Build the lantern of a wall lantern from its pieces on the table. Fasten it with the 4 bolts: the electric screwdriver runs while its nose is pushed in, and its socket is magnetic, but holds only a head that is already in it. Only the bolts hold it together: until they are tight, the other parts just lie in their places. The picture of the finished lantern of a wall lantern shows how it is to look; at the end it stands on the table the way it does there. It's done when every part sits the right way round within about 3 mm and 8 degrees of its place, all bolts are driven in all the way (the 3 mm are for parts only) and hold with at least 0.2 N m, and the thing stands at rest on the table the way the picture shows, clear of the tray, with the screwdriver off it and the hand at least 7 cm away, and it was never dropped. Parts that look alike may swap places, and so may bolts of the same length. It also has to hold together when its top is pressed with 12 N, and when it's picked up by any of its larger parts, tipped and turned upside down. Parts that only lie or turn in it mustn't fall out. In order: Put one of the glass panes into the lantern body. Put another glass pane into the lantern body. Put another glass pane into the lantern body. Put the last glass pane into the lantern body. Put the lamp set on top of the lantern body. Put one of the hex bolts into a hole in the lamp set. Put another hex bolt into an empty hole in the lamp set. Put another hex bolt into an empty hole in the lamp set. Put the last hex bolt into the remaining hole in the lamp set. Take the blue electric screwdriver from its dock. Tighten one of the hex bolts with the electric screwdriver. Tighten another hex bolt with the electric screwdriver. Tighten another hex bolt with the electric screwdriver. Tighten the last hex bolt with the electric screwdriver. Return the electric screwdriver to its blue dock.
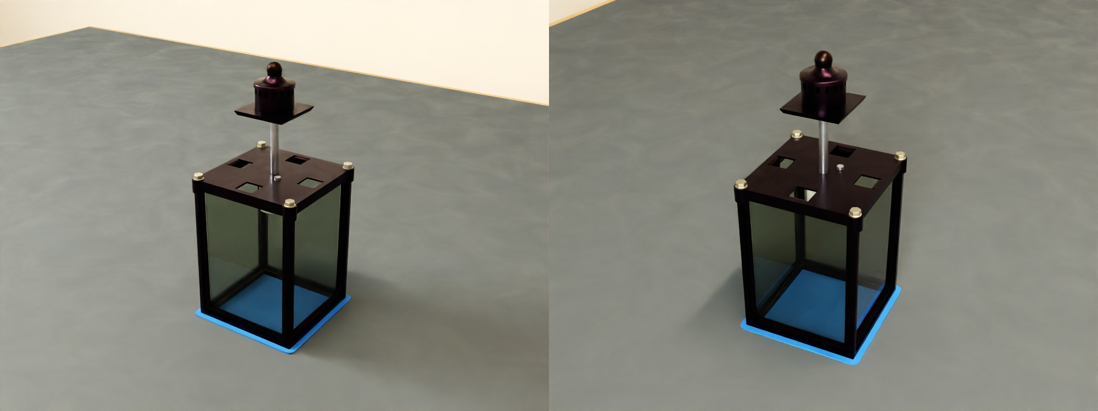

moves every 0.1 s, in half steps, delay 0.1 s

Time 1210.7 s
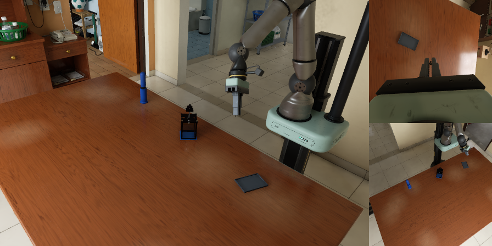C532 R554634491501585447448455427006e623540563

R457464530507468518500
R452468533507470518500
R451470537507468516500
R453472539507468516500
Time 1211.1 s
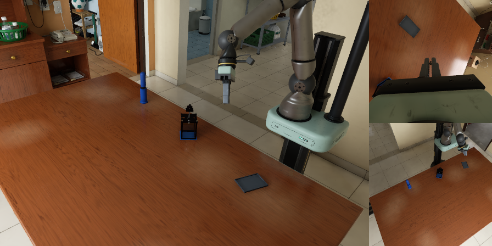C532 R544626498502588452474454415006e619542566

R455476542505468515500
R456480544505468515500e471510529
R456486546505468515500
R456490546503468515500
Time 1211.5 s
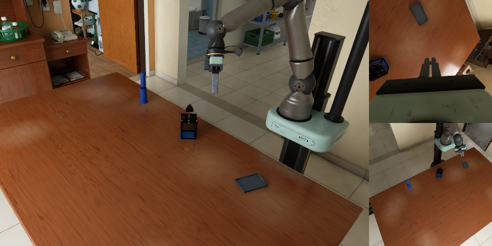C532 R535621508503590456501456410006e612544572

R458496546503466515500
R461500549505466515500
R463502549505468515500
R465504550503468513500
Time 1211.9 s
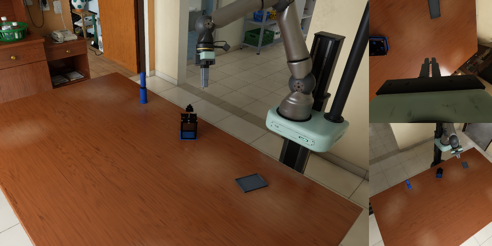C532 R525621520503592460533461414006e606547577

R467510552503466513500
R470514553503466515500e477520534
R473516552503466515500
R474520554503468513500
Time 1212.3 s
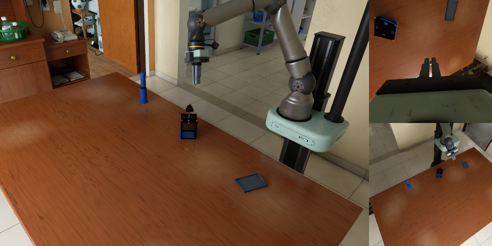C532 R519624530504593463555467423006e600552585

R477526552501468513500
R479530553501466513500
R479532551501466513500
R481536549501466513500
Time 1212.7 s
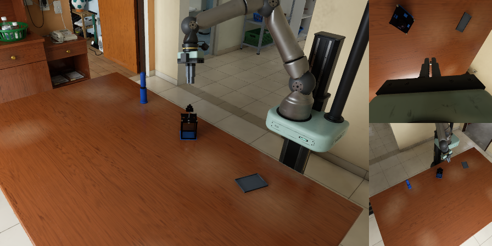C532 R514631543504594465578475443006e596557592

R483542550501466513500
R483546550501466513500
R486550548501466513500e484532539
R489552545501466513500
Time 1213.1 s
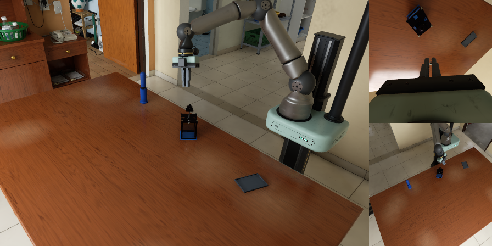C532 R511640553504594467591483463006e592564600

R489554543501466513500
R490558539499466512500
R492564539499468512500
R494568538499468512500
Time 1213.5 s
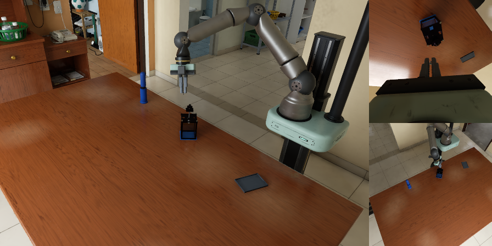C532 R509653562504594468599492488006e588571607

R497570532499466512500
R498572530499466512500e486548536
R496570528500470510500
R497564522500478508500
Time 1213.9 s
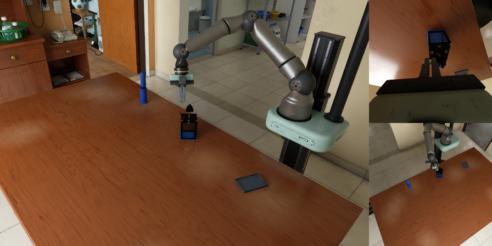C532 R509669569504595468599500514006e585582615

R500556510499488506500
R504546503500496502500
R500534500
R500520500
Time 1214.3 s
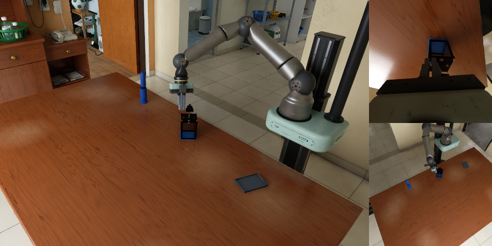C532 R509680570504595468598502519006e583587617

R500508500
hold
hold
hold
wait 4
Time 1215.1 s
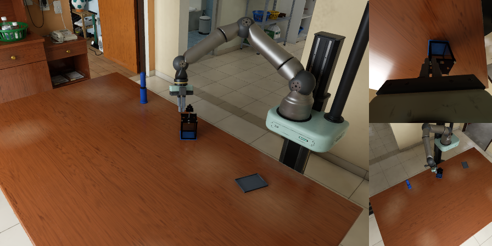C532 R509681570504595468598502519006e583587617

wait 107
R500504500
R500508500
R500512500e500516502
R500512500
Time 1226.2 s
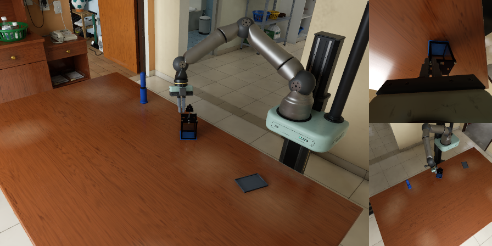C532 R509683570504595468598502519006e582589617

hold
hold
hold
hold
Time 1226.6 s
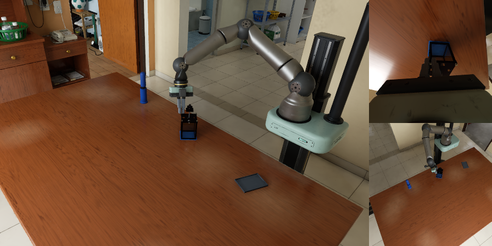C532 R509683570504595468598503519006e582589617

hold
hold
hold
hold
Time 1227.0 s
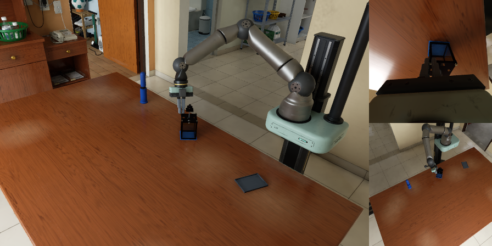C532 R509683570504595468598503519006e582589617

hold
hold
hold
hold
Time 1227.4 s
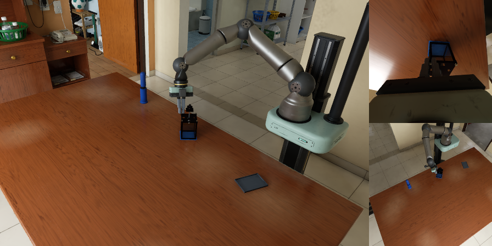C532 R509683570504595468598503519006e582589617

hold
hold
hold
hold
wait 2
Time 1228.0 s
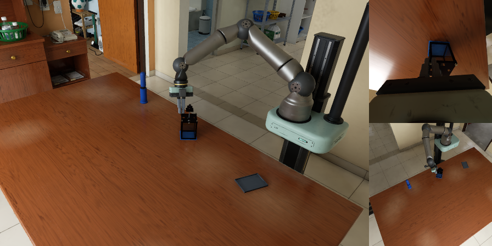C532 R509683570504595468598503519006e582589617

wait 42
R500504500
hold
hold
hold
hold
hold
hold
hold
hold
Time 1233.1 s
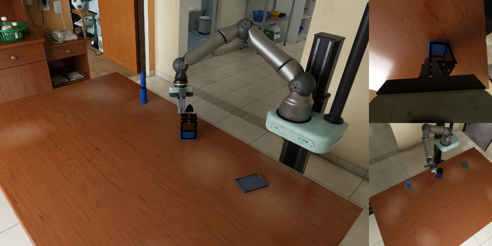C532 R509683570504595468598502519006e582590617

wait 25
R500502500
hold
hold
hold
hold
hold
hold
hold
hold
R500502500500500500514
R500502500500500500508
hold
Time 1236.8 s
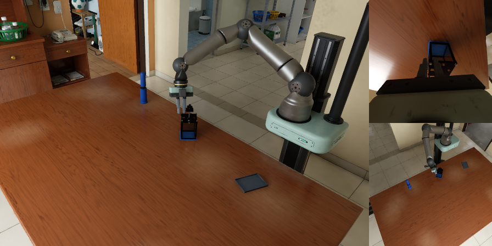C532 R509683570504595468598502519014e582590617

R500500498
hold
hold
R500500500
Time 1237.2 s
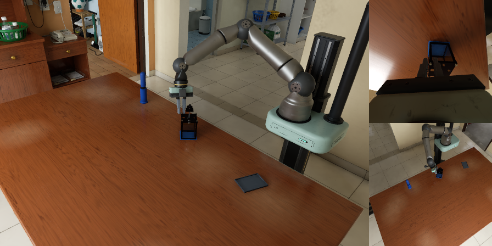C532 R509683570504595468598502519014e582590617

hold
hold
hold
hold
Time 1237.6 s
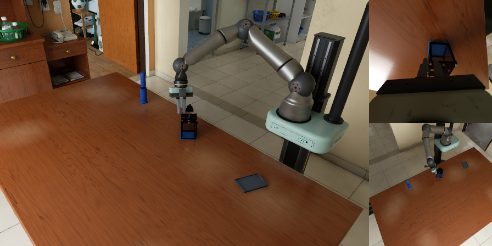C532 R509683570504595468598502519014e582590617

hold
hold
hold
hold
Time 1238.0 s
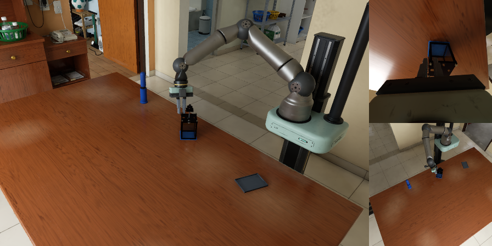C532 R509683570504595468598502519014e582590617

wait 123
R500498500
R499488504
R498474508
R498460512
R497448514
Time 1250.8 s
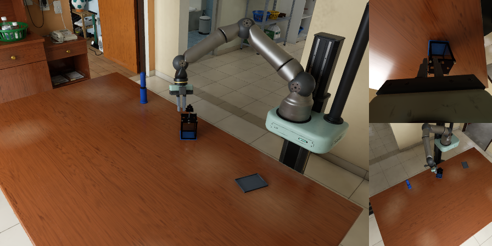C532 R509678572504595468598502519014e584587617

R500432508
R502420502
R502418500e520472490
R500424500
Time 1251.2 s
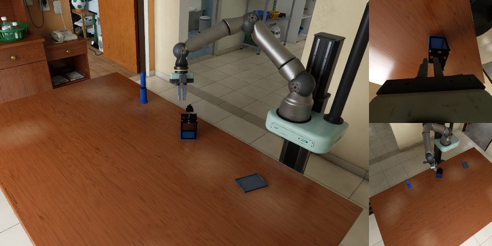C532 R509661573504595468598503519014e589580615

R500444500
R498464500
R498484500
R500496498
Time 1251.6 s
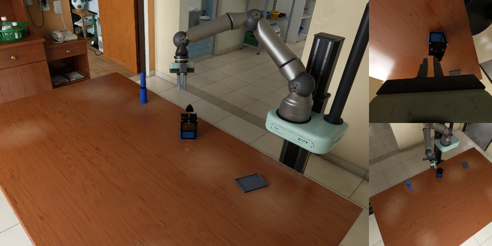C532 R509652573504595468598502519014e591577614

hold
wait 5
B500498500
B500493500
B500485500
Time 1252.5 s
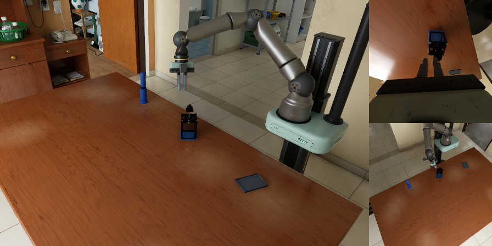C532 R508652573504595468598502519014e590577614

B500477500
B500470500
B500464500
B500458500
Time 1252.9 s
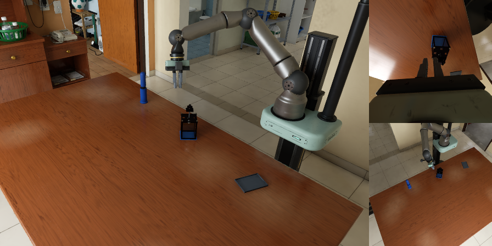C532 R501652581504595468598502519014e581577624

B500452500
B500447500
B500442500
B500438500
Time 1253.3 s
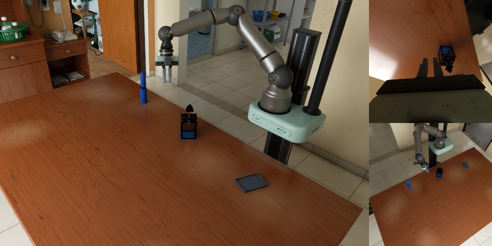C532 R483652600504595468598502519014e565577641

B500435500
B500433500
B500431500
B500430500
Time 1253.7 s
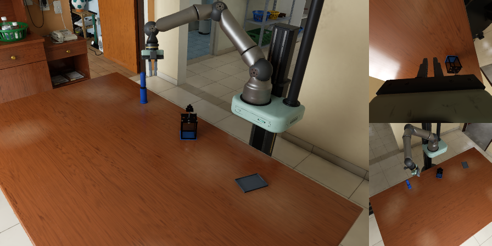C532 R463652622504595468598502519014e545577663

B500430499
B500431499
B500432500
B500434500
